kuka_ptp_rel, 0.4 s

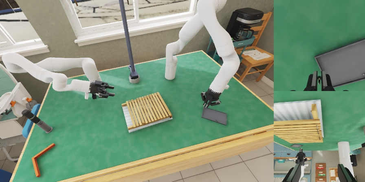R joints -81 70 -86 140 -161 -32 -106, 277 -199 190, 1 87 -50, -100 1 0, 62. L joints -7 36 15 109 -26 40 -79, 478 418 64, 3 -13 -99, 88 47 -4, 6. Camera 908 -95 795, -69 8 -72, 21 97 -10

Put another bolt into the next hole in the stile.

L: PTP_REL {A1 -6.67, A2 -0.68, A3 -10.27, A4 0.27, A5 4.30, A6 4.01, A7 20.92}
L: GRIP(5.3)
